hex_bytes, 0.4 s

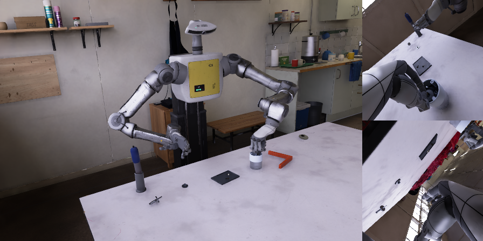R -78 539 1240, -46 1 -89, 88 10 -46, 104, tips 9 -10 133, 25 109 136, 6 112 135, -11 113 132. L 346 586 1274, 0 100 0, 90 0 44, 0, tips 19 -45 123, 20 -57 124, 7 -48 68, -11 -47 61. Base. Camera 1427, -2 29 96, 100 7 0

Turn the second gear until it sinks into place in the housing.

8027FD8038008008000008008008008008008008008008008008008007FD7F480F7FF7E5AD0FFF800800800800800800800800800800800800800800800
